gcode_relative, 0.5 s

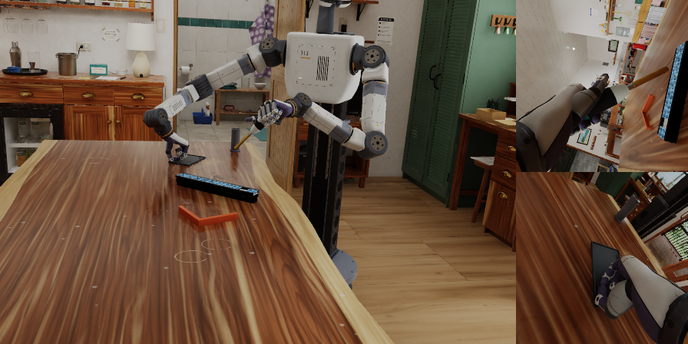R 437 -449 -2, 0 1 -100, -92 38 0, 0, tips 18 40 105, 19 54 106, 7 44 66, -10 42 58, -21 41 53. L 575 6 226, 82 22 -53, -53 64 -55, 0, tips 66 -96 78, 21 -32 80, 6 -26 64, -12 -25 56, -27 -27 50. Base. Camera 2164 760 574, -86 -42 -28, -45 89 5

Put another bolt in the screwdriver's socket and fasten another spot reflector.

T1 G91 G1 X0.7 Y2.5 Z5.5 A-0.3 B0.0 C-0.7 S0.0
T1 M100 (middle) 0.0 0.2 0.9
T2 G91 G1 X3.1 Y-0.5 Z0.3
